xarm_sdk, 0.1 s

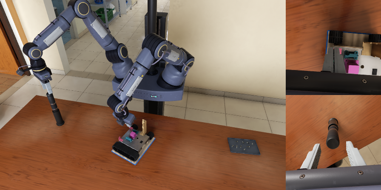R 419 -475 262, 0 0 -100, -50 -87 0, 52. L 409 -31 86, -33 12 -94, 32 95 1, 0. Base. Camera 1143 244 915, -76 -20 -62, -24 97 -1
right.set_servo_cartesian([418.9, -475.2, 261.9, -179.8, 0.0, -30.0])
right.set_gripper_position(399)
left.set_servo_cartesian([409.0, -31.0, 86.3, 179.7, -20.3, 161.3])
left.set_gripper_position(0)
base.move(0.0, 0.0, 0.0)

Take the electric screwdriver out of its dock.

right.set_servo_cartesian([418.9, -475.3, 250.8, -179.8, 0.0, -30.1])
left.set_servo_cartesian([409.8, -30.8, 82.6, 179.5, -19.8, 162.9])
